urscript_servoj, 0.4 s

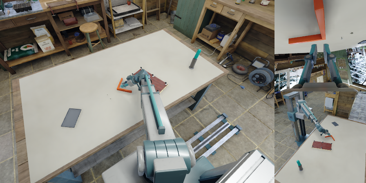R joints 28 71 71 71 52 -63 94, 679 -153 63, 55 50 -67, -62 78 8, 17. Torso joints 680. Base. Camera 18 130 902, 51 -33 -79, -54 -84 0
servoj([0.4877, 1.2421, 0.071, 0.071, 0.9026, -1.0914, 1.6461])
rq_move(211)
set_torso([0.680])
set_base([0.000, 0.000, 0.0000])

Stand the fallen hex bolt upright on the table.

servoj([0.3263, 1.0640, 0.038, 0.038, 1.4810, -0.7382, 1.2775])
